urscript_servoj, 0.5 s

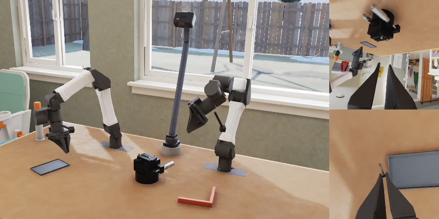R joints -30 12 106 65 82 71, 344 -387 65, 2 15 -99, 98 -20 -2, 8. L joints 6 -35 112 67 48 -43, 248 187 235, 36 -71 -60, 89 45 0, 17. Camera 1555 667 728, -87 -40 -28, -42 91 2
servoj([-0.5206, 0.2083, 1.8557, 1.1415, 1.4281, 1.2474]) # right
rq_move(228) # right
servoj([0.1112, -0.6048, 1.9603, 1.1623, 0.8395, -0.7529]) # left
rq_move(198) # left

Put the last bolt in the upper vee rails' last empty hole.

servoj([-0.2011, 0.1131, 1.8945, 1.1541, 1.6512, 1.3068]) # right
rq_move(241) # right
